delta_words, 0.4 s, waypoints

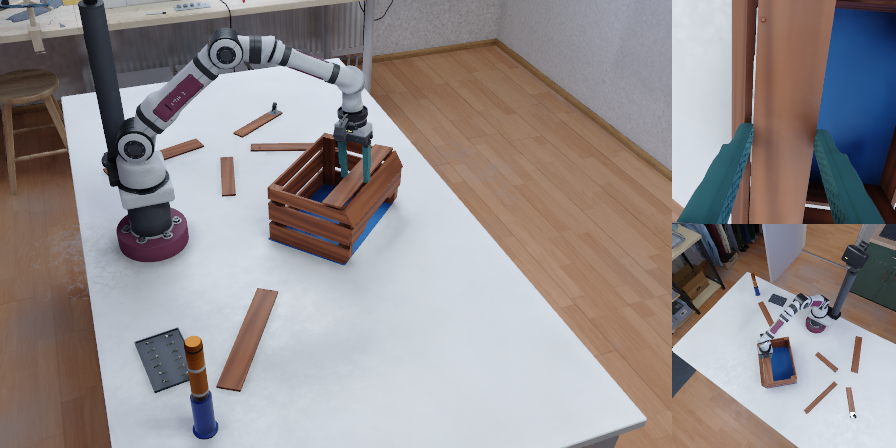R 64 970 1460, 7 100 -4, -88 8 46, 48. Camera 1144, 1 61 79, 100 -2 0

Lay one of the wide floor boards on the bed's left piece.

R down 2 open 14
